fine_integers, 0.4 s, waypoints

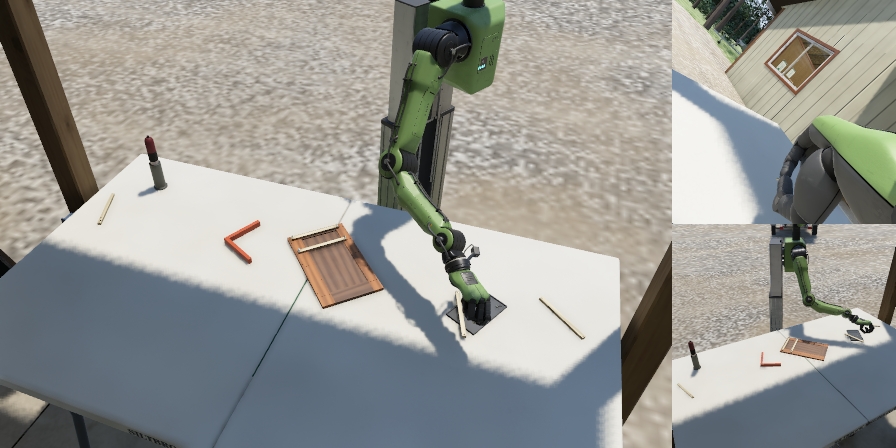R 577 -510 84, 37 -30 -88, 86 -25 45, 0, tips 18 40 106, 20 52 108, 6 43 69, -10 41 60. Base. Camera 1054 -1357 1197, -58 49 -65, 64 76 -1
57724,-50969,8386,21535,15497,1817,0,1783,3975,10555,1956,5242,10839,603,4338,6874,-1015,4109,6033,0,0,0

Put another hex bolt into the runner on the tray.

58216,-51768,9433,20491,15761,1577,31,1838,4232,10414,1904,5016,10788,597,4337,6888,-1014,4113,6066,-30,0,3
